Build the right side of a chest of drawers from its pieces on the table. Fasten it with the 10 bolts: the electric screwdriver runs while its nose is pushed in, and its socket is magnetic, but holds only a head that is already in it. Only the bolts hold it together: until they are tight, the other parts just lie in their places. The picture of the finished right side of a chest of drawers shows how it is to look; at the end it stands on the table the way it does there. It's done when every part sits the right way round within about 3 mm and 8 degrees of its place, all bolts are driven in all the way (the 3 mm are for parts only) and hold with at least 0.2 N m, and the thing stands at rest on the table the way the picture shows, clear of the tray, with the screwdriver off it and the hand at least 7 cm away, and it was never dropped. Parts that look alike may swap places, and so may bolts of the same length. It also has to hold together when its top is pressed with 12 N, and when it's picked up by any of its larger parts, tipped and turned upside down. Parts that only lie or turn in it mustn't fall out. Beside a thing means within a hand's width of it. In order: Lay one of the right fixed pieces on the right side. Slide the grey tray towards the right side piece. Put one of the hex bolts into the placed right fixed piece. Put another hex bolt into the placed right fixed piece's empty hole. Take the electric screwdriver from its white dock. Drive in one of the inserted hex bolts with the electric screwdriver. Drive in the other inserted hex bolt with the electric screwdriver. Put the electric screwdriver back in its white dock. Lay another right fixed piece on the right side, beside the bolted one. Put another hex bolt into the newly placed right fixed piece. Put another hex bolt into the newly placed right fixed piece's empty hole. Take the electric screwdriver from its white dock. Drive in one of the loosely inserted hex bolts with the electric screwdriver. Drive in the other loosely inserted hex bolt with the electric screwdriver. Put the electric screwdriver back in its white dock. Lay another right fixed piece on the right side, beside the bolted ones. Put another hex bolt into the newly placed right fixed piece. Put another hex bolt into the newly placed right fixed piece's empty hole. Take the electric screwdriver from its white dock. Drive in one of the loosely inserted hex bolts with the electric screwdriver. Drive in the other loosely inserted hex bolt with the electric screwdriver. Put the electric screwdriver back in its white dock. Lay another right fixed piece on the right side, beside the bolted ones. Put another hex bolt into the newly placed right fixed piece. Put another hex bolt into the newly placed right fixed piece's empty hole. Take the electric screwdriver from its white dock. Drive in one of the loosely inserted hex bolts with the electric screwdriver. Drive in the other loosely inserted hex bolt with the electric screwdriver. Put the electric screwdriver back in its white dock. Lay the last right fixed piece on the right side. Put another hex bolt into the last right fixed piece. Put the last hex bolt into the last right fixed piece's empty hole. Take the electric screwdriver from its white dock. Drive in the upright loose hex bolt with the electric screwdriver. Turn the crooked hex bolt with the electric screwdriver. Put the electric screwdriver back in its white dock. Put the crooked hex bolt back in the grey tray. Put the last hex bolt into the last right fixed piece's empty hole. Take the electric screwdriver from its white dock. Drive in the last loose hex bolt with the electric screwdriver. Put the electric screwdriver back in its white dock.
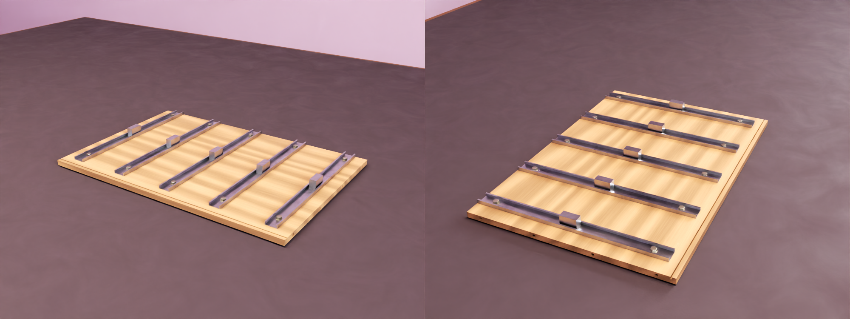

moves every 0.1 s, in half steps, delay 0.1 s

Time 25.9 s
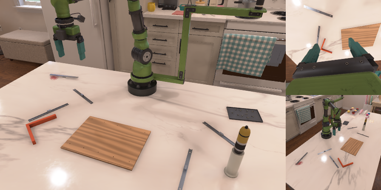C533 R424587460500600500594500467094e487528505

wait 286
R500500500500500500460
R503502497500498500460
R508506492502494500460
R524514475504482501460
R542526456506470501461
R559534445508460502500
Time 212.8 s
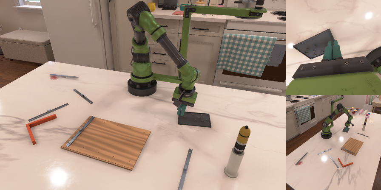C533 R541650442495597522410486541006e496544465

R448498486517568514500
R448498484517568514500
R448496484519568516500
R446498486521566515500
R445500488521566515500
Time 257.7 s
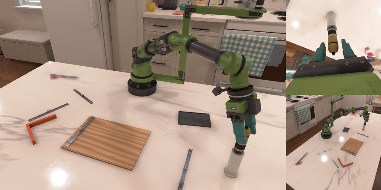C533 R578617367523593472576501565052e527568451

R500528500
R500510500502500500500
R500502500
hold
R500500500498500502460
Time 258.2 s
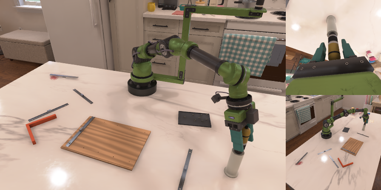C533 R578623367523594475576499565052e527572449

R500500500498500502460
R500500500500500500460
R500500500500500500460
R500500500500500500490
R500500500500500500490
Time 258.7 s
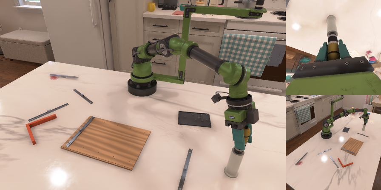C533 R578623367522594474576500565035e527571450

R500500500500500500490
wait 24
R500498500
R500494500
R500482502
R499460504496500499500
R499436506493500496500
R496416507491500496500
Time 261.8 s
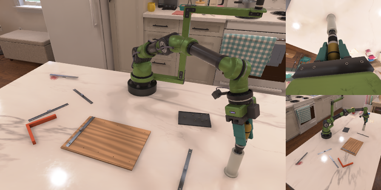C533 R578617367523593472576501565035e527569450

R490404510489500494500
R478408516489500494500
R462422516495502493500
R438448513506504491500
R412470509513504488500
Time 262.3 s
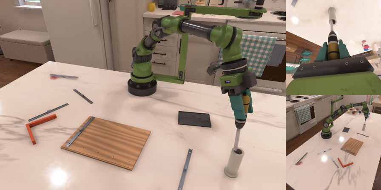C533 R572595371528590466577501564034e521555458

R400486509518504485500
R393494511519506486500
R392500515518508483500
R396498518517508479500
R396496518515510477500
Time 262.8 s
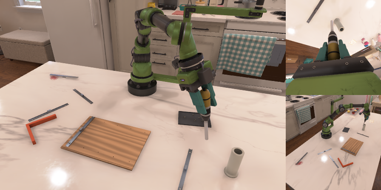C533 R544592374540589478579479558034e503547461

R397496520511512476500
R397494522508512475500
R396492524504514472500
R396490526502518472500
R397488529498520471500
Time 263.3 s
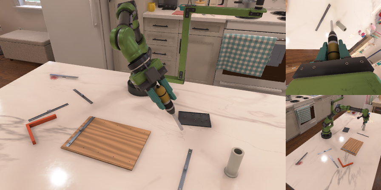C533 R516591380558578478577456547034e485542469

R399488531494522470500
R399490531490524469500
R400492533488526471500
R404492534486528472500
R413490532483530476500
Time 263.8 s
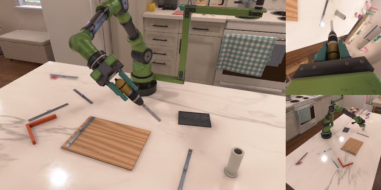C533 R488588388570557458571438534034e474538483

R428488527484526480500
R453492518488516487500
R477498511495508495500
R493500505498504498500
hold
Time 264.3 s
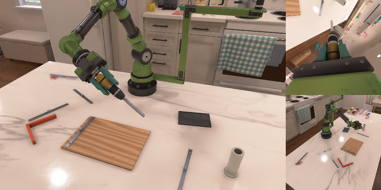C533 R475587394568543441568433530034e472535491

hold
R500498500
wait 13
R496502499502500500500
R490506500506502501500
R473514500515508505500
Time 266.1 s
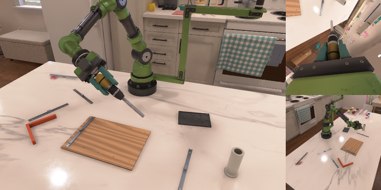C533 R474587394568544441568433528034e471535491

R447528499528516514500
R425540498538522521500
R414546500545528526500
R405548502546534533500
R401548505543538536500
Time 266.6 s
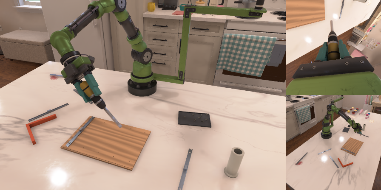C533 R457597394546572449582443493034e471537487

R396548508538540539500
R395546510533542544500
R401544513527540545500
R409542515519536543500
R426540512513528536500
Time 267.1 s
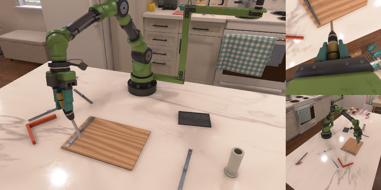C533 R429610396497595468585485449034e474540478

R454538506505516524500
R479532504501508513500
R493520503
R498508502
hold
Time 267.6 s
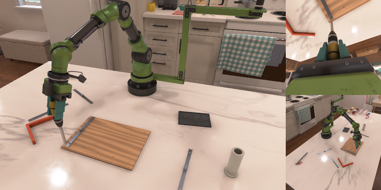C533 R420618397479594473579500439034e476542474

R502500500502500500500
hold
hold
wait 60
R501500504
R505504507
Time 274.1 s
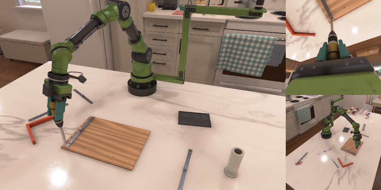C533 R420618398479594474579501439034e476542474

R508506512500498500500
R511508515
R508506512
R507502508
hold
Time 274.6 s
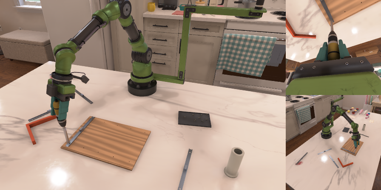C533 R422620400479594473580501440034e477540476

hold
hold
R500500500
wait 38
R502498502
hold
hold
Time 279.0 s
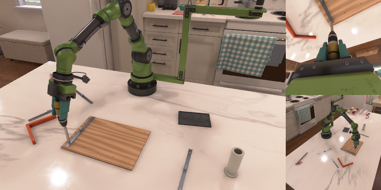C533 R423620401479594473580501440034e477540476

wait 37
R502504500
R502508500
hold
hold
R500500500
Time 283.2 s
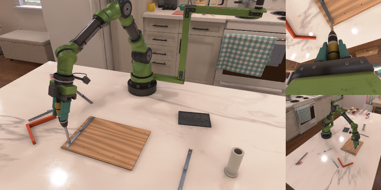C533 R423621401479594473580501440034e477540476

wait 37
R500506502
R500508502
R500512502
hold
R500510502
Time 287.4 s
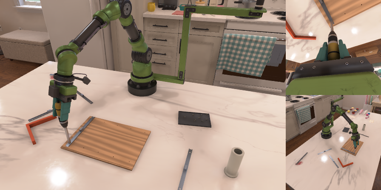C533 R423622401479594473580501440034e477540476

hold
hold
hold
R500510500
hold
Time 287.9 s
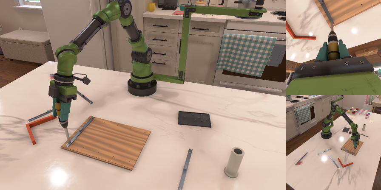C533 R423622401479594473580501440034e477540476

R500510502
hold
hold
hold
R500510500
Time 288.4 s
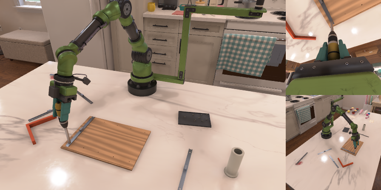C533 R423622401479594473580501440034e477540476

hold
R500510502
R500510502
hold
hold
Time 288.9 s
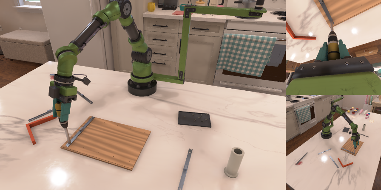C533 R423622401479594473580501440034e477540476

R500510500
hold
hold
hold
hold
